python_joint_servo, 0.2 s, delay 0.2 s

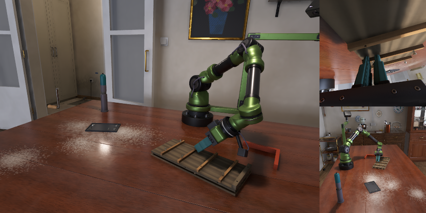R joints -54 53 -40 95 -26 81 113, 370 64 38, -19 -65 -73, 92 -38 10, 11. Camera 1030 119 371, -91 -30 -27, -32 95 3
arm.servo_j([-0.948, 0.918, -0.694, 1.652, -0.447, 1.416, 1.973])
arm.gripper.move(0.011)

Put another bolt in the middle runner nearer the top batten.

arm.servo_j([-0.954, 0.906, -0.700, 1.646, -0.459, 1.439, 1.961])
